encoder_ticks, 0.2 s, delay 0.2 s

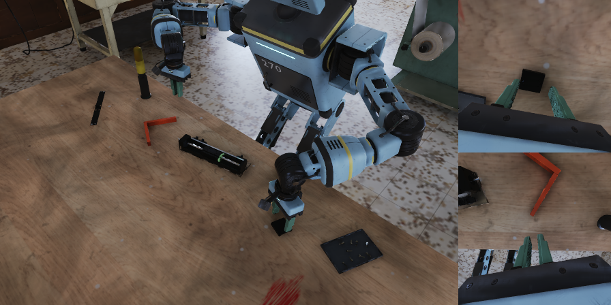R joints 115 67 -85 129 -92 92 48, 400 -289 120, 0 0 -100, 25 -97 0, 14. L joints 115 55 -97 92 87 -78 -164, 541 353 36, -1 0 -100, -35 -94 0, 60. Torso joints 362. Base. Camera 1092 660 879, -53 -50 -68, -70 72 1
3354,2808,1085,3517,1007,3091,2593,14,3353,2679,943,3092,3032,1155,184,60,362,0,0,2048

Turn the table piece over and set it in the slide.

3355,2808,1084,3516,1007,3091,2593,14,3338,2674,942,3073,3027,1170,172,60,362,0,0,2048
